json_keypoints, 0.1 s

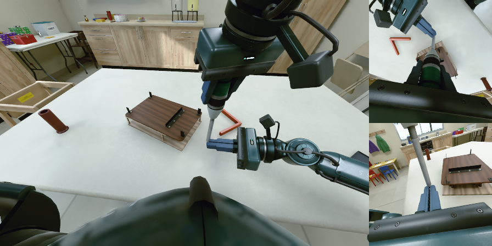R 336 -48 134, 17 96 -21, 98 -17 0, 2. L 343 -35 297, 31 12 -94, -37 93 0, 37. Base. Head 6 45. Camera 110 8 441, 70 7 -71, 10 -99 0
{"right": {"points": [315.5, -163.8, 159.6, 325.2, -46.5, 134.0, 346.5, -50.3, 133.9]}, "left": {"points": [305.3, -49.2, 409.7, 332.2, -7.9, 296.6, 353.7, -61.2, 296.8]}, "base": [0.0, 0.0, 0.000], "head": [0.104, 0.784]}

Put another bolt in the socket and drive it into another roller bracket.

{"right": {"points": [315.3, -162.9, 159.5, 321.2, -44.9, 134.0, 350.4, -50.0, 133.9]}, "left": {"points": [305.0, -49.2, 410.2, 338.8, -25.2, 297.1, 346.5, -44.2, 297.2]}, "base": [0.0, -0.1, 0.000], "head": [0.107, 0.787]}
